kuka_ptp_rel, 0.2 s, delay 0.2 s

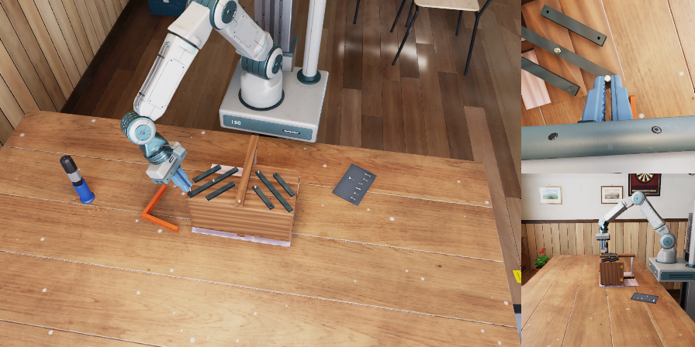R joints 18 31 -6 97 31 65 -120, 555 -103 976, 3 43 -90, 99 -16 -4, 6. Torso joints 503. Base. Camera 1179 246 1937, -59 -13 -80, -22 98 0

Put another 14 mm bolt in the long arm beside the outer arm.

PTP_REL {A1 0.04, A2 0.36, A3 0.10, A4 0.09, A5 0.11, A6 -0.43, A7 -0.19}
GRIP(0.0)
